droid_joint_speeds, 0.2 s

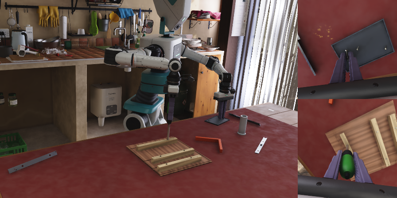R joints 76 112 -78 127 -87 87 -2, 244 -483 158, -1 -2 -100, 29 -96 2, 30. L joints 70 18 -87 87 -108 85 28, 456 42 16, 1 0 -100, -67 -74 0, 9. Torso joints 341. Base. Camera 589 -1949 702, -29 91 -29, 95 31 5

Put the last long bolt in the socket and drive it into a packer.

[0.00, 0.00, 0.00, 0.00, 0.00, 0.00, 0.00, 1.00, 0.03, 0.00, 0.02, 0.02, 0.03, 0.03, 0.01, 0.92, 0.000, 0.000, 0.000, 0.00]
